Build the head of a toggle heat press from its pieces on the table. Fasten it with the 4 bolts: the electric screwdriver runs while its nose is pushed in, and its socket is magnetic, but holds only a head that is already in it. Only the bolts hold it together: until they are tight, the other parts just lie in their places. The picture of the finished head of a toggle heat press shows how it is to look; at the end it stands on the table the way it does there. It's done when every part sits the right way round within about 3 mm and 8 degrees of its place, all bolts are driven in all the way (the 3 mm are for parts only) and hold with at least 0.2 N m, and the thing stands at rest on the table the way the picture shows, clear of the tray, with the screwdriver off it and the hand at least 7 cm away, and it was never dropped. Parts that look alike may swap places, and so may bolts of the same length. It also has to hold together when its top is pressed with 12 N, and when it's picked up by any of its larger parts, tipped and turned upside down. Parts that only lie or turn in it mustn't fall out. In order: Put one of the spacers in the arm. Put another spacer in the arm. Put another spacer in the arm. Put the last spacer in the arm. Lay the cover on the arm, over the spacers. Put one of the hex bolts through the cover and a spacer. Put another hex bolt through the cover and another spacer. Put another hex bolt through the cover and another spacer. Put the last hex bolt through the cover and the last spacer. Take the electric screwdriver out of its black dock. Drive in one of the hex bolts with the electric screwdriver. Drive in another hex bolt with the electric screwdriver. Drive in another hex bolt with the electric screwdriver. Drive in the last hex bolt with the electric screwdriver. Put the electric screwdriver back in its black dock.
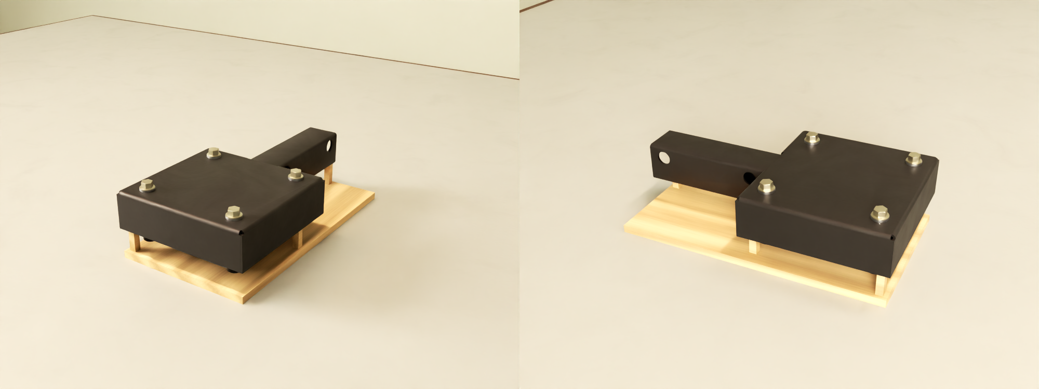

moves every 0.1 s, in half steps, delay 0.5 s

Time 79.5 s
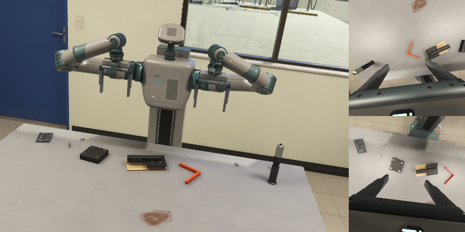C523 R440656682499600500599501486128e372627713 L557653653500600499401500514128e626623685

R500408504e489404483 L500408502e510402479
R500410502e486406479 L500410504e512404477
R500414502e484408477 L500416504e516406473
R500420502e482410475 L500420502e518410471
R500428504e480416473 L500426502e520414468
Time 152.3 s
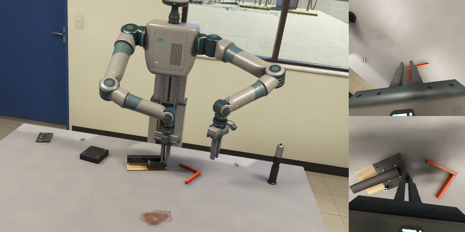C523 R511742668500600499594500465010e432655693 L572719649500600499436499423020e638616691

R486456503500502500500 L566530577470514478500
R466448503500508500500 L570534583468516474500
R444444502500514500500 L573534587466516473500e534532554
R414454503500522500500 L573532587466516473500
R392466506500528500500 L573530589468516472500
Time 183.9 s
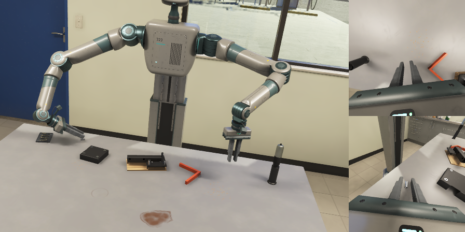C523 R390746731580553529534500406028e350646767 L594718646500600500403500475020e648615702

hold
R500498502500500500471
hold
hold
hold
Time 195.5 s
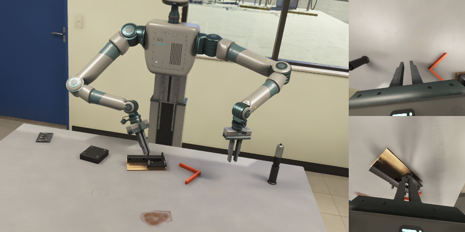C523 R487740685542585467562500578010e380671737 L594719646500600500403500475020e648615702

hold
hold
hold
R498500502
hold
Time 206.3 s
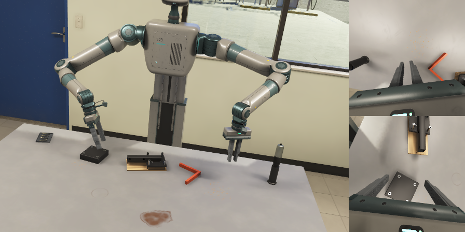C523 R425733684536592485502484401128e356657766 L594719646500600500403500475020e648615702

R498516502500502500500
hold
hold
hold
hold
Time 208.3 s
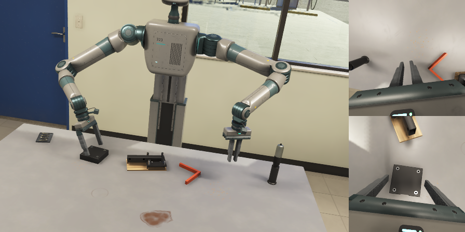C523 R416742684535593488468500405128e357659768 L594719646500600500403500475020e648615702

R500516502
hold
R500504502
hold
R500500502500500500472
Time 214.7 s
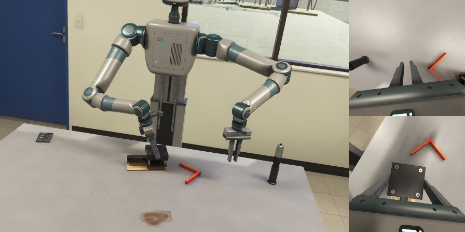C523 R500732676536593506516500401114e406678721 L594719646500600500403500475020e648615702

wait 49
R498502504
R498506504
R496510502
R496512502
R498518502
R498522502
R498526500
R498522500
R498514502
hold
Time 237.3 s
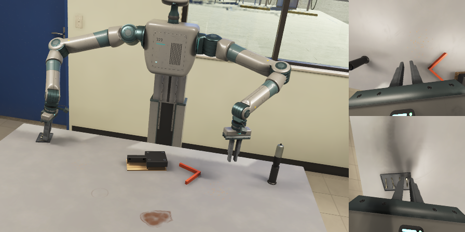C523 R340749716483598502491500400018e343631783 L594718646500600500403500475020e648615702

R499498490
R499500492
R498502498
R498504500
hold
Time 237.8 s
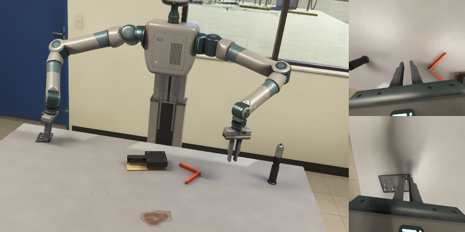C523 R341750715483598502491501400015e344633782 L594718646500600500403500475020e648615702

R500500500
hold
R500498500500500500485
hold
hold
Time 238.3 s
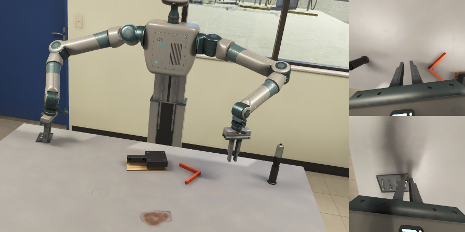C523 R340751714483598502491501400015e344634781 L594718646500600500403500475020e648615702

hold
hold
hold
hold
hold
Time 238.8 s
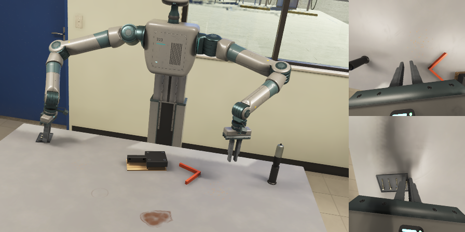C523 R340750714483598502491501400010e344634781 L594718646500600500403500475020e648615702

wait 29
R502498500
R504488500
R508472499498500498500
R518456497500500496500
R539448491499500488500
R565450481499500482500
R594462473498500474500
R616472463498500468500
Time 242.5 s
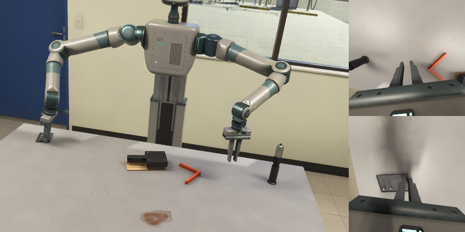C523 R340750713483598502491501400010e344634781 L594719646500600500403500475020e648615702

R627478460499500464500
R631482460499500464500
R631480460497500464500
R633480460497500462500
R631480462497500462500
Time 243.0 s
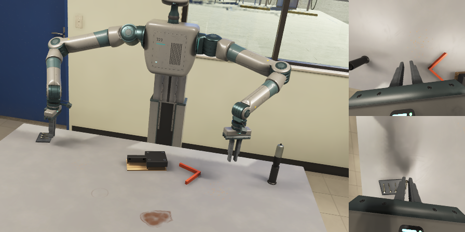C523 R353740710494600501491500400010e343629782 L594718646500600500403500475020e648615702

R631482460497500462500
R631480460497500462500
R631480460497500462500e523542460
R631478460497500462500
R631476458497500464500
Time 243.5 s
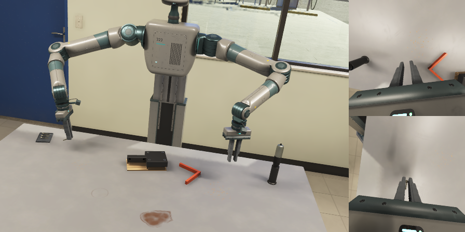C523 R382736700521598500491502400010e345636777 L594718646500600500403500475020e648615702

R629476458497500464500
R629476460497500464500
R627476460497500462500
R627476460497500462500
R627476460497502462500
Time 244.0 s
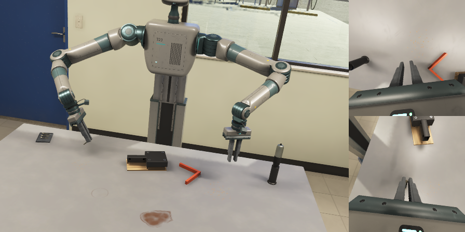C523 R410732691548588498492503400010e349645769 L594718646500600500403500475020e648615702

R629476460497502464500
R627474460497502464500
R627472460495500464500
R625472460495500464500
R625472460495500464500
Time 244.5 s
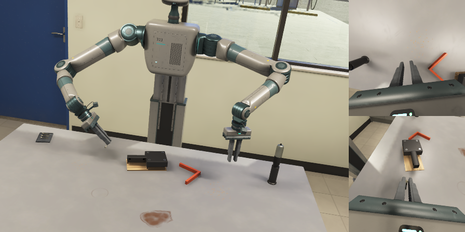C523 R439727682570571497493503400010e358657761 L594719646500600500403500475020e648615702

R623474461497502464500
R616482463497502466500
R600498468498502470500
R576514476498500476500
R549528484
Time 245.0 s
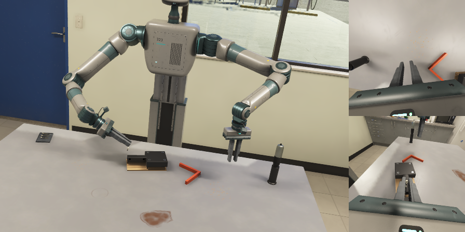C523 R467722673587550496494503400010e371671753 L594719646500600500403500475020e648615702

R525532492499502492500
R510526499
R502514502
hold
R498502502
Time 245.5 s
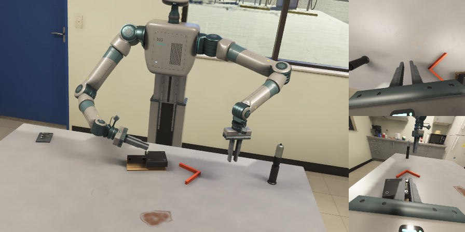C523 R489721665596528496494503400010e390684746 L594719646500600500403500475020e648615702

hold
hold
hold
hold
hold
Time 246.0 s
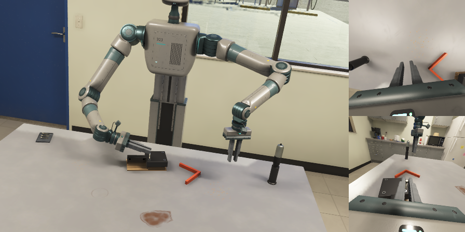C523 R492725664596526495494503400010e395687745 L594719646500600500403500475020e648615702

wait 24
R498500502
R496504502
R496504502
R496504502
R498504502
hold
R500502502
R498502502
hold
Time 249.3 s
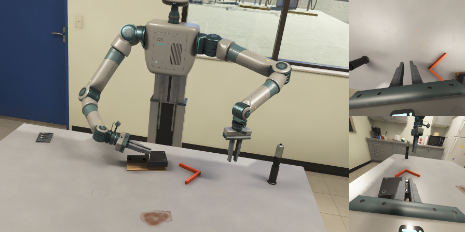C523 R491726664596526495494503400010e395687745 L594719646500600500403500475020e648615702

R498500502
hold
hold
R498502502
hold
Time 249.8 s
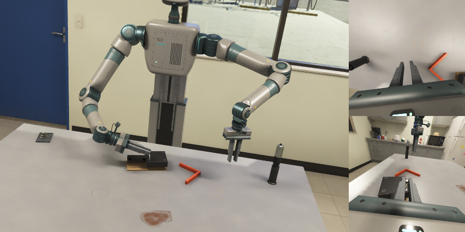C523 R491727664596526495494503400010e396687745 L594719646500600500403500475020e648615702

R498504502
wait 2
R500506502
R500508502
R500510502
R500514502
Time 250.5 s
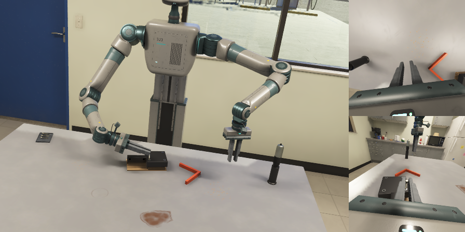C523 R491727664597526495494503400010e396687745 L594719646500600500403500475020e648615702

R500498502
R500498502500500502500
hold
hold
hold
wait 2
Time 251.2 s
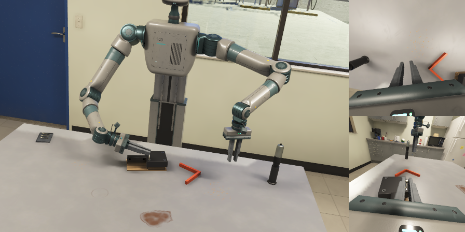C523 R491727664597526495494503400010e397688745 L594719646500600500403500475020e648615702

hold
hold
hold
hold
hold
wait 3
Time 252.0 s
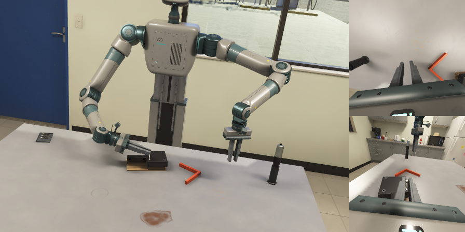C523 R491727664596526495494503400010e396687745 L594719646500600500403500475020e648615702

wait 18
R498496502
hold
R498498502
R498502502
R498506502
R500506502
R500504502500500502500
R502504502
R502506502
R500504502
R498500504
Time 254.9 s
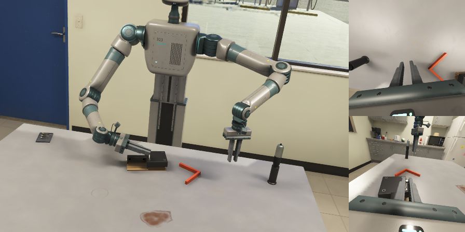C523 R491727664597526495494503400010e396687745 L594719646500600500403500475020e648615702

hold
R498500504
R498502504
R496500502
R496500502
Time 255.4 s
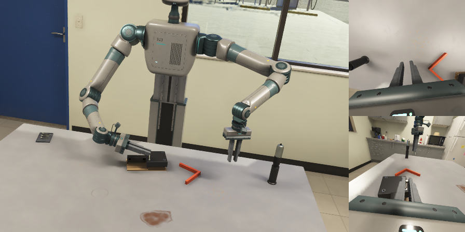C523 R492728664596526495494503400010e397688745 L594719646500600500403500475020e648615702

R496504502
R496504500
hold
R496500498
R496502500
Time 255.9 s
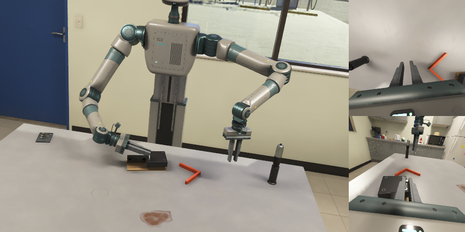C523 R491728664596526495494503400010e396687745 L594719646500600500403500475020e648615702

R498504500
R498500500
hold
R498500500
R498502500498500500500
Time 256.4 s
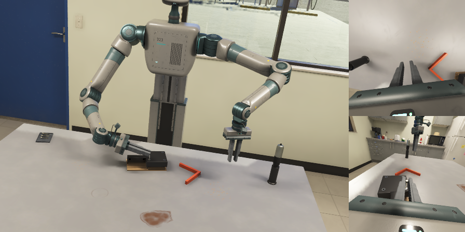C523 R491729664596526495494504400010e397688745 L594719646500600500403500475020e648615702

hold
hold
hold
hold
hold
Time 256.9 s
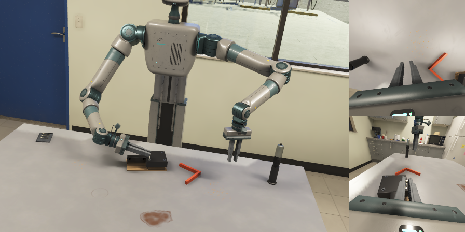C523 R491729664596526495494504400010e397688744 L594719646500600500403500475020e648615702

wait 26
R498494500
R496484502
R494474502
R496480502
R496492502
R498504502
R498508502
R498504504
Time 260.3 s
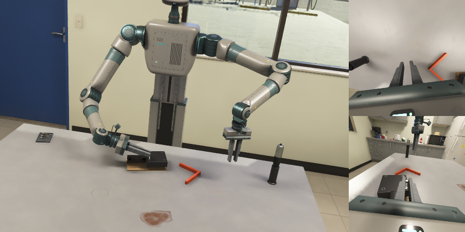C523 R491729664596527495494503400010e397688744 L594719646500600500403500475020e648615702

hold
R498506506
hold
R498502504
R498500504
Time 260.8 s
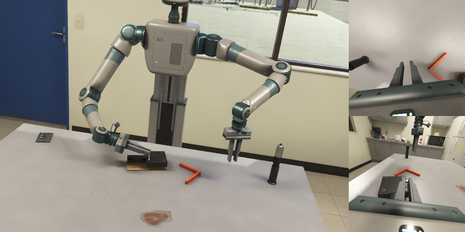C523 R491727664596526495494503400010e396687745 L594719646500600500403500475020e648615702

R498504502
hold
R498502502
R498500500
R498502500
R500504502
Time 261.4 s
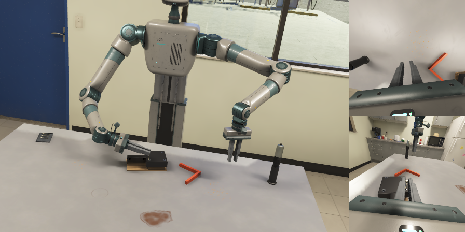C523 R491727664596526495494503400010e396687745 L594719646500600500403500475020e648615702

R500500504
R502500504
R502502504
R500504504
R500500504
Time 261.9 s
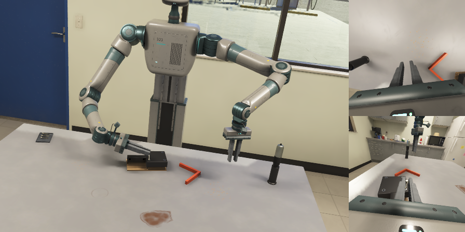C523 R491727664596526495494503400010e396687744 L594719646500600500403500475020e648615702

R500500506
R500502506
R500504504
hold
hold
hold
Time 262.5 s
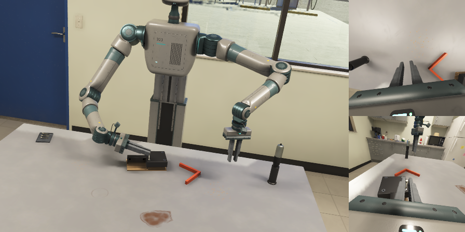C523 R491727664596526495494503400010e396687745 L594719646500600500403500475020e648615702

R498498502
hold
hold
hold
hold
hold
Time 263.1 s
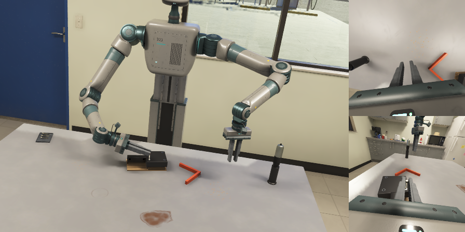C523 R491728664596526495494503400010e396687745 L594719646500600500403500475020e648615702

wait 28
R498500504
hold
hold
R498500502
R498502502
R498506502
R498508502
R498510502
R498510502
R498510502498500500500
R500512502
R498512502
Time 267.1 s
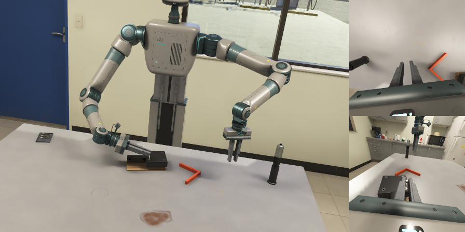C523 R491729664596526495494503400010e397688745 L594719646500600500403500475020e648615702

R498512502
R498510502498500500500
R498510504
R498508504
hold
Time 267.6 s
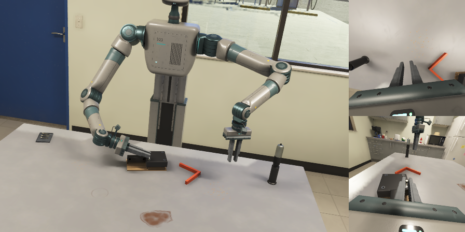C523 R492731664596526495494502400010e398688745 L594719646500600500403500475020e648615702

R498502502
hold
hold
hold
hold
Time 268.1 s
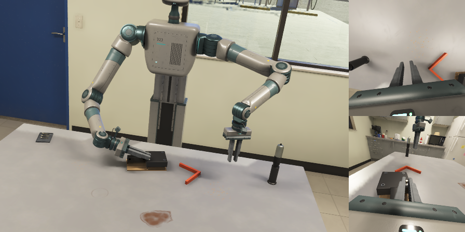C523 R492734665596526495494502400010e399689745 L594719646500600500403500475020e648615702

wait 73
R498498502500500500514
R498498502500500500508
hold
hold
R498496502
